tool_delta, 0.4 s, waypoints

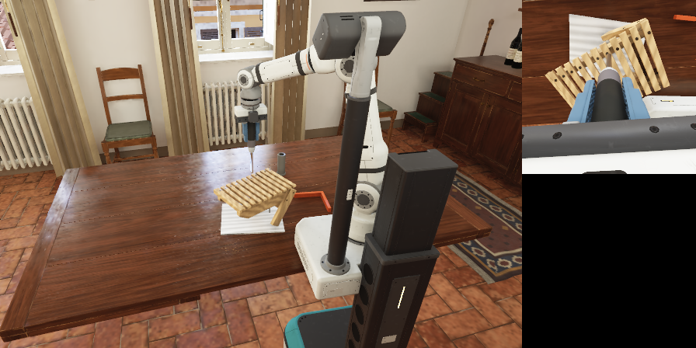R -38 536 1184, 0 100 0, 96 0 28, 31. Base. Camera 874, 0 50 86, 100 0 0

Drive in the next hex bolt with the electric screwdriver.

R502504509500500500470 B500500500
